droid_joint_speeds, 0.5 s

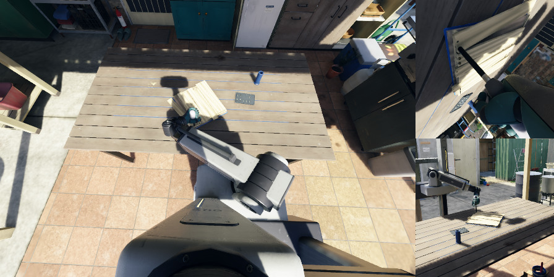R joints -55 67 29 -67 -88 13, 444 217 135, 17 -97 -18, 90 23 -38, 0, tips 35 66 101, 19 32 74, 5 29 74, -9 26 69, -21 27 68. Torso joints 690. Base. Camera 8 174 884, 36 1 -93, 3 -100 0

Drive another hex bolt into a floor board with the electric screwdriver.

[0.00, -0.01, 0.000, 0.00, 0.01, 0.01, 1.00, 0.001, -0.004, 0.002, 0.000, 0.000, 0.000, 0.000, 0.000, 0.000, 0.000, 0.000, 0.000, 0.000, 0.000, 0.000, 0.000, 0.000, 0.000, 0.000]
